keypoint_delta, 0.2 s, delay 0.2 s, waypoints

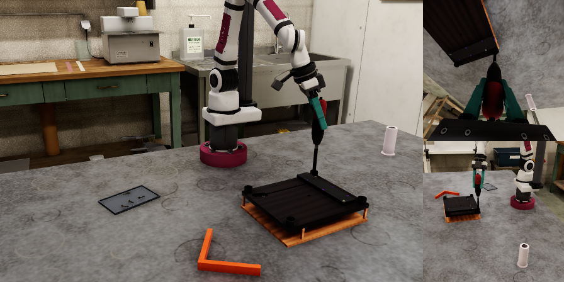R 309 323 1043, 39 92 0, -1 0 100, 34. Camera 537, 0 34 94, 100 0 0

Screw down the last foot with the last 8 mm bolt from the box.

R501501500498501533499501466
